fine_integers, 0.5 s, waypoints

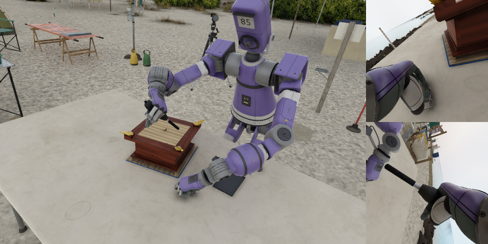R 693 -103 312, 66 -9 -74, 30 94 15, 0, tips 12 51 117, 20 32 117, 7 40 72, -10 38 69. L 601 35 -4, -12 -15 -98, -62 78 -4, 3, tips 18 -34 107, 18 -60 108, 7 -44 74, -10 -40 66. Base. Camera 1230 440 763, -71 -51 -49, -62 78 7
69322,-10348,31200,4356,23712,400,0,1181,5062,11748,2022,3202,11704,654,4043,7155,-981,3842,6878,60143,3499,-361,9712,-28156,1514,325,1753,-3360,10654,1823,-6002,10793,654,-4366,7445,-991,-4010,6598,0,0,0

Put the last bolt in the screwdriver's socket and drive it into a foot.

69270,-10340,31284,4368,23753,399,0,2871,6859,10760,2224,2264,11073,680,4078,6896,-983,3918,6487,60154,3525,-479,9702,-28164,1516,0,1782,-3831,10615,1876,-5303,10803,651,-4374,7463,-994,-4016,6569,2,-20,0
